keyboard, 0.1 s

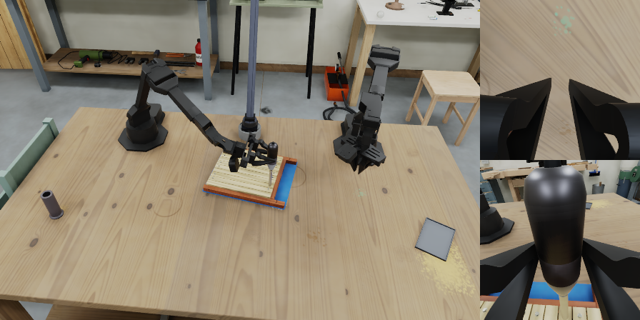R 112 836 955, 95 24 -19, -20 0 -98, 36. L 398 853 907, 0 100 -2, 62 -1 -79, 17. Camera 1005, 0 66 75, 100 0 0

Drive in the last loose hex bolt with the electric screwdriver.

R> r1 x4 L> x1
